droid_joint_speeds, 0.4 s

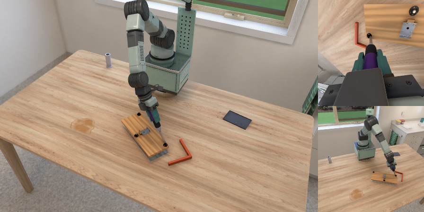R joints 6 41 24 105 15 29 19, 480 162 200, 5 41 -91, -33 -85 -40, 30. Camera 1369 608 1160, -68 -32 -66, -44 90 1

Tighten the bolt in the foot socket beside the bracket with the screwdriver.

[0.12, -0.02, 0.08, 0.03, 0.06, 0.02, -0.10, 1.00]
